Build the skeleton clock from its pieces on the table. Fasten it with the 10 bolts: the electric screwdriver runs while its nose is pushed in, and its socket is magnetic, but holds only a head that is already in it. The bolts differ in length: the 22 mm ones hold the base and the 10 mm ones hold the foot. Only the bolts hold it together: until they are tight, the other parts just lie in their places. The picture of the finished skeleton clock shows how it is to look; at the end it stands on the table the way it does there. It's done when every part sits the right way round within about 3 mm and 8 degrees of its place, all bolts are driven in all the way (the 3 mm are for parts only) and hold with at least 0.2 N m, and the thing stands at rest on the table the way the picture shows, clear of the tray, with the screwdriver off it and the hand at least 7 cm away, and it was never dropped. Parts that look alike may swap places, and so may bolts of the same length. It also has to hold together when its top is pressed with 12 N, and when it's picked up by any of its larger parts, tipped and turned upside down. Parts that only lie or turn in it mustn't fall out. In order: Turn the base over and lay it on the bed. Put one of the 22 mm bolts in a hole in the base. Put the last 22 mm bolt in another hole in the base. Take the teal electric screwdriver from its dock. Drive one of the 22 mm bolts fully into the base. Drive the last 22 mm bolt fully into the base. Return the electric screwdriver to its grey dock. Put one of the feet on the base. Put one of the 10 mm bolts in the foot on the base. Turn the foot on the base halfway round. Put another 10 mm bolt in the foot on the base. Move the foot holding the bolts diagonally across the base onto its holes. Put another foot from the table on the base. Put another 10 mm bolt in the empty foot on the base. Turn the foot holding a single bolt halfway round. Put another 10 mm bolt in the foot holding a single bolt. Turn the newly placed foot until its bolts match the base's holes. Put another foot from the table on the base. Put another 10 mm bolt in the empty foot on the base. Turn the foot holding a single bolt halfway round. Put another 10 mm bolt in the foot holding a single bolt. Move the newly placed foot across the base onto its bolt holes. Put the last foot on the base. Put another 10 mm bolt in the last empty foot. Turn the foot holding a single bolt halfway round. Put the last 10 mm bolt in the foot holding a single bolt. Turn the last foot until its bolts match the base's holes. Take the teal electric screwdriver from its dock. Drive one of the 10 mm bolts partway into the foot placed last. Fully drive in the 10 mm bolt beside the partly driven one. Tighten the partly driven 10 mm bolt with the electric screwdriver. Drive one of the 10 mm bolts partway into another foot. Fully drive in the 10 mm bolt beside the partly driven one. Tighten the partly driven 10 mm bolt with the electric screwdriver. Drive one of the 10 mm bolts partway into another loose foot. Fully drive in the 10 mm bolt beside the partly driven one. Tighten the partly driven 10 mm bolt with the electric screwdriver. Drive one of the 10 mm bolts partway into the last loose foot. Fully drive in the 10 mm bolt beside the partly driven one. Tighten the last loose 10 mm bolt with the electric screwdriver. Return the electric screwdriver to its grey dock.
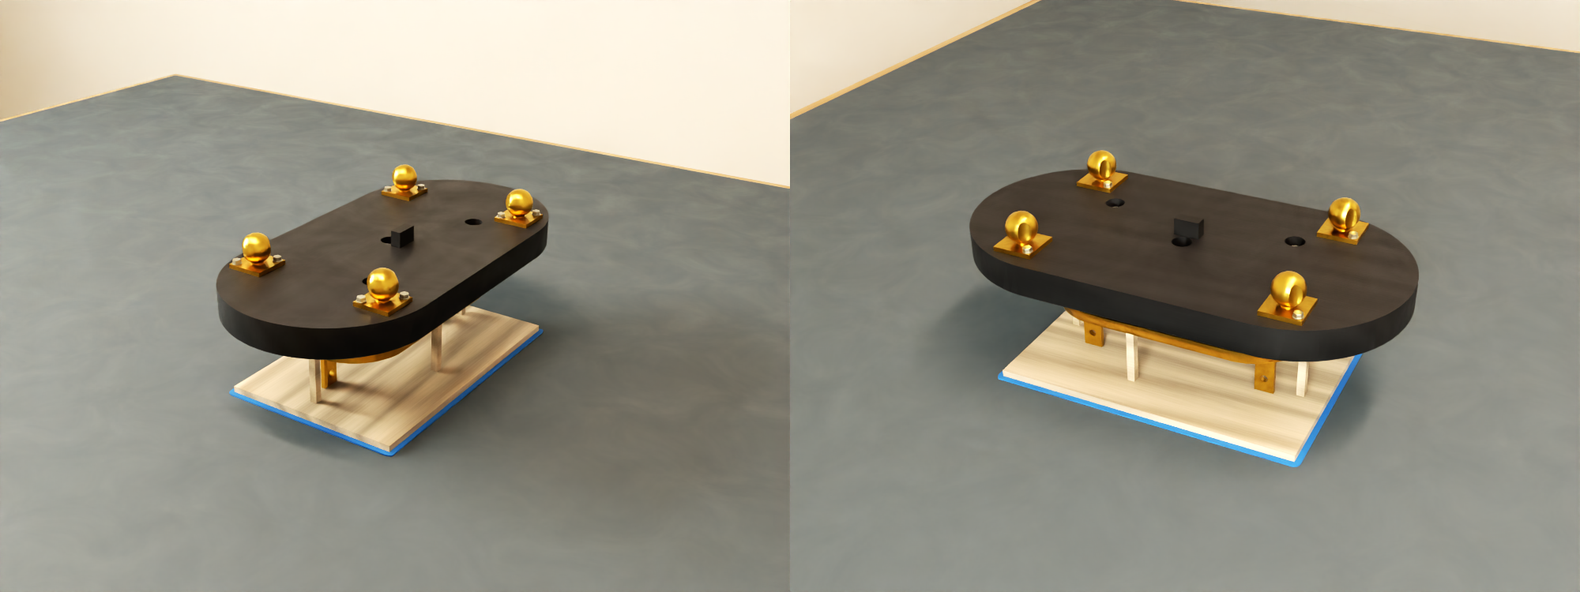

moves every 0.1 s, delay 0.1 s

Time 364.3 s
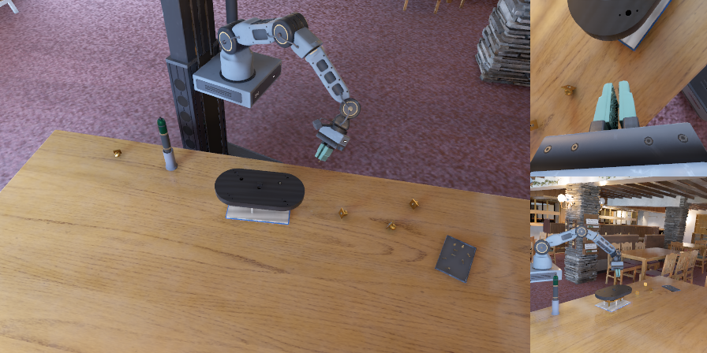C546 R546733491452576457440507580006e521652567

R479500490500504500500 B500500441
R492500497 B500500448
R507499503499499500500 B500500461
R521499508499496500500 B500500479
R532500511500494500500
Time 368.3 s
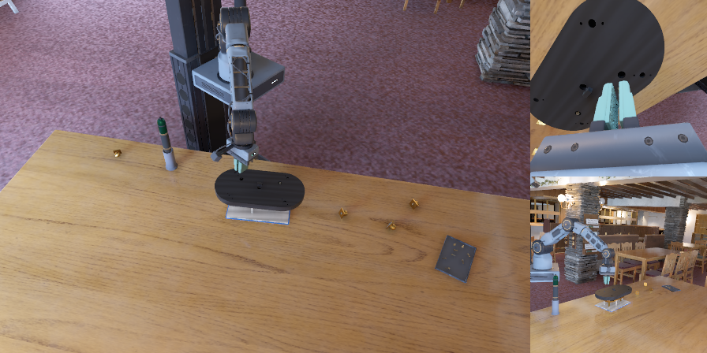C546 R481730477494600497425498566006e477639553

R498509500
R500505501
hold
R500500500
hold
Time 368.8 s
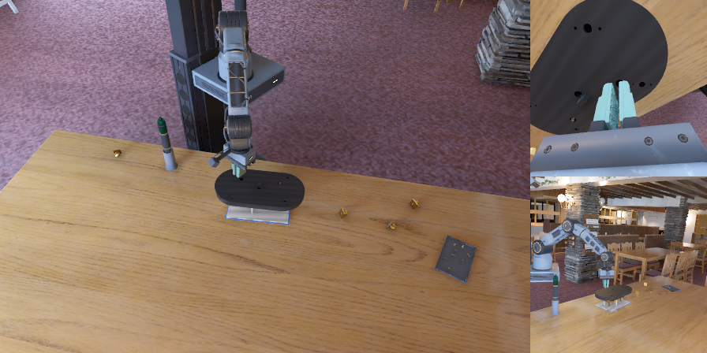C546 R480734477496600496424499565006e476641552

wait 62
R501504501
R502509502
R502511502500500499500
R502510502
R501507502
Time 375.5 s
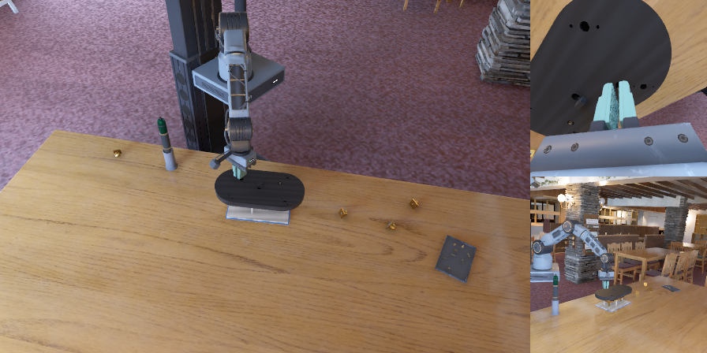C546 R481737478497600497424500565006e476642551

hold
hold
hold
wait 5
R500502499500499501500
R500504499
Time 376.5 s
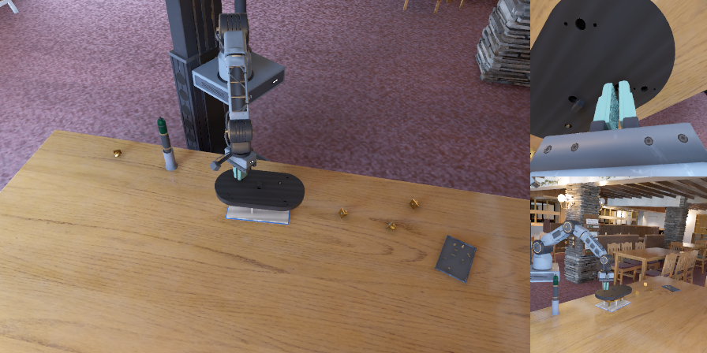C546 R481739478497600496424500565006e476642551

R500504500
R499504500
R499504500
R500504499
R500503500
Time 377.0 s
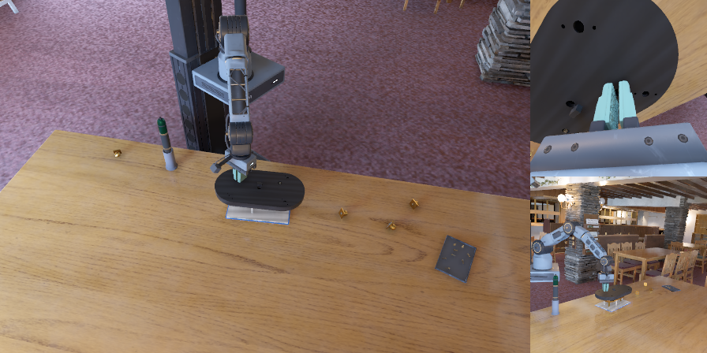C546 R481742478496600497423499564006e477644550

hold
R500500500
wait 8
R500500500500500500506
hold
hold
hold
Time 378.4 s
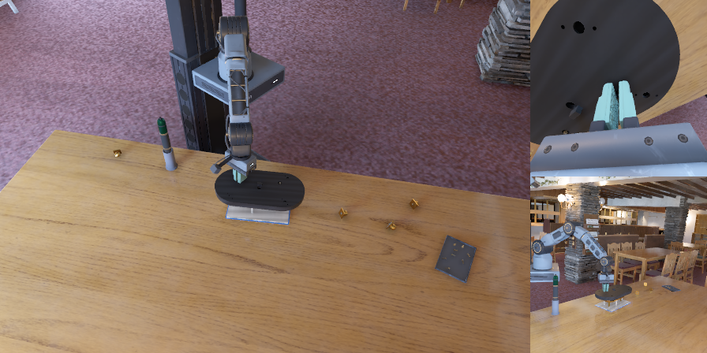C546 R481742478496600496423499564006e477644550

hold
hold
R500499500
R500497500
R500495500498500501500
R500495500494500505500
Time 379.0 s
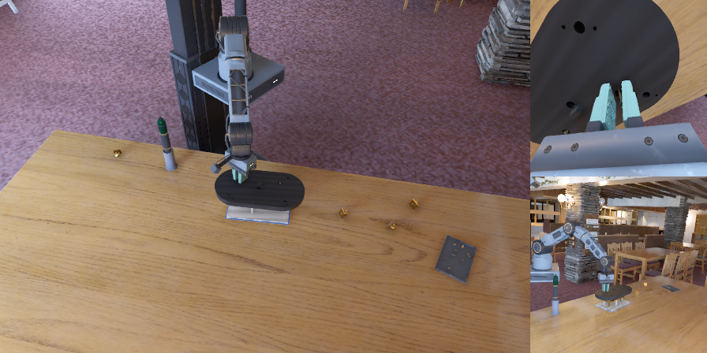C546 R481741478496600496423499564012e477644550

R500496500491500508500
R500497501490500509500
R500496501489500509500
R501496500490500508500
R500497500492500507500
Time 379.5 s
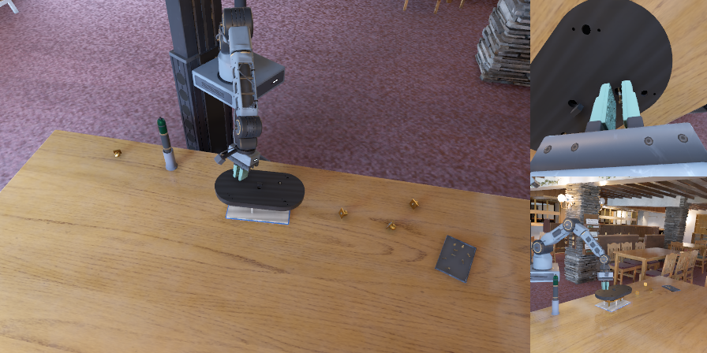C546 R481739478483597481423499564012e480638554

R500498500494500505500
R501499500496500502500
hold
hold
hold
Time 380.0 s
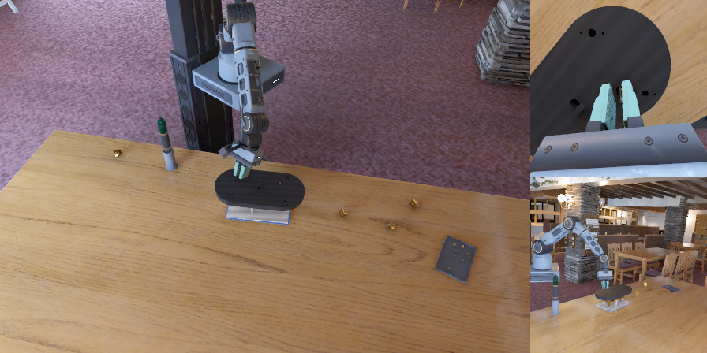C546 R481738478476593471423500564012e482636556

hold
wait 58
R500500500499500501500
R500500500498500502500
R500500501496501504500
R499500501494501506500
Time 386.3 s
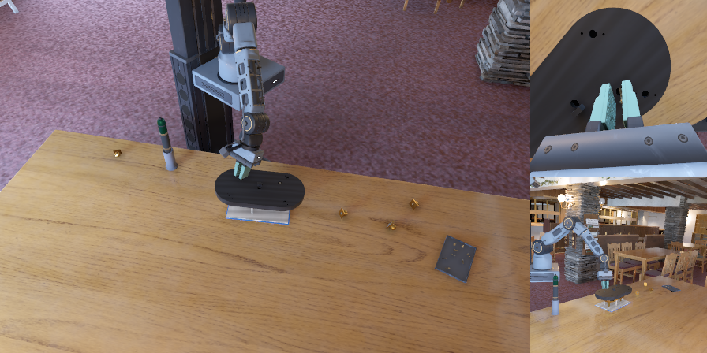C546 R481738478473591469424499564012e482636556

R500500501491501508500
R500500501489501509500
R501501502488501510500
R501501502487502512500
R501501501488501510500
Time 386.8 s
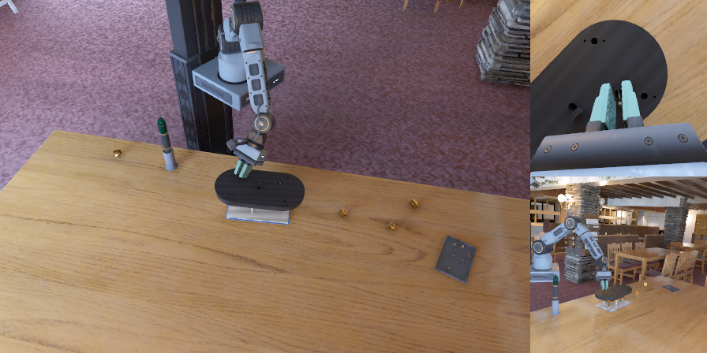C546 R481738479458578454425499566012e486636557

R501502500492500506500
R501502500496500503500
R501501499498500501500
hold
hold
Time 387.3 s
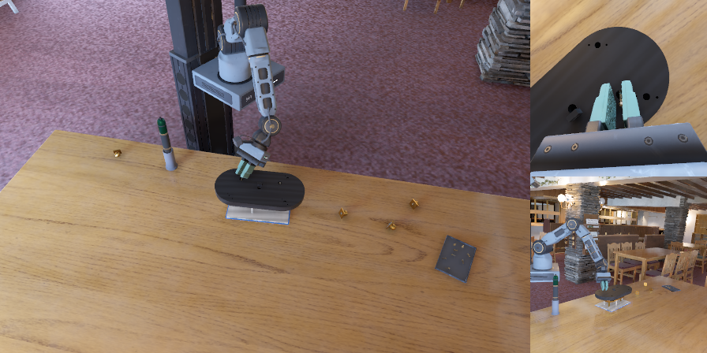C546 R481739479452569446425500567012e490638556

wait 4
R500500500500500500497
hold
hold
hold
R500500500500500500497
hold
